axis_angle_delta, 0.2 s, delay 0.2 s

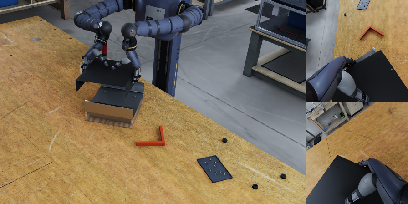R 692 -34 217, 50 64 -58, 47 -77 -43, 96, tips 15 -12 123, 21 108 123, 4 108 125, -12 107 121, -28 104 102. L 686 125 230, 18 -50 -84, 28 -80 53, 96, tips 15 12 123, 21 -104 124, 4 -106 125, -13 -107 122, -28 -104 102. Base. Camera 2102 935 1152, -76 -35 -55, -45 89 6

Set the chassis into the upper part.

right position: -0.7 3.7 0.5; rotation: 0.55 0.04 0.83 4.5; gripper: 9.0; thumb: 0.0 0.0 0.0; index: 0.0 0.1 -0.1; middle: 0.0 -3.2 0.1; ring: 0.1 -1.9 0.3; little: 0.0 0.0 0.1
left position: -0.2 -0.4 0.2; rotation: -0.90 -0.23 0.37 3.5; gripper: 8.7; thumb: 0.0 0.0 0.1; index: -0.1 1.3 0.3; middle: 0.0 3.0 0.1; ring: 0.0 1.3 0.3; little: 0.0 0.0 0.0
base: 0.0 0.0 3.0
